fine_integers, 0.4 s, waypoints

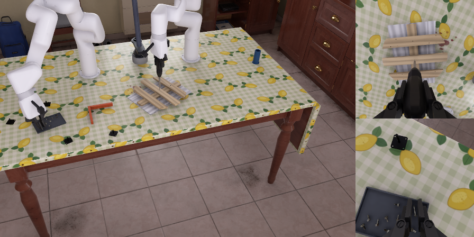R 511 -625 804, 35 21 -91, 51 -86 0, 11. L 395 20 978, 0 1 -100, -94 -35 0, 31. Camera 1942 -414 1961, -72 25 -65, 31 95 3
51134,-62527,80417,-28628,-7786,-6139,1098,39526,1978,97829,-25740,17948,107,3084

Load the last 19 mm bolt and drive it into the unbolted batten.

51134,-62527,79817,-28872,-7407,-6164,1098,39526,1978,97429,-25804,18025,-49,0
